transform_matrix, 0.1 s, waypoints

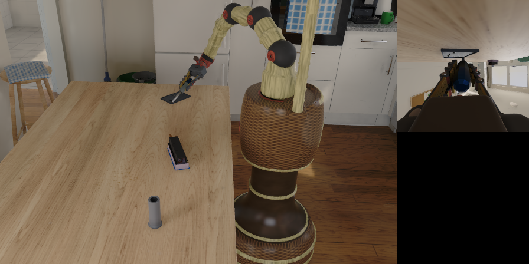R 502 -363 51, 44 83 -35, -88 47 0, 29. Base. Camera 329 1735 944, 4 -87 -49, -100 -5 1
matrix: -0.162 -0.883 0.441 0.502 -0.309 0.469 0.827 -0.363 -0.937 -0.003 -0.349 0.051; gripper: 0.029
base: 0.000 0.000 0.000

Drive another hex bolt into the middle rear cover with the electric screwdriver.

matrix: -0.170 -0.880 0.443 0.503 -0.317 0.474 0.821 -0.359 -0.933 -0.001 -0.359 0.050; gripper: 0.015
base: 0.000 -0.001 0.000
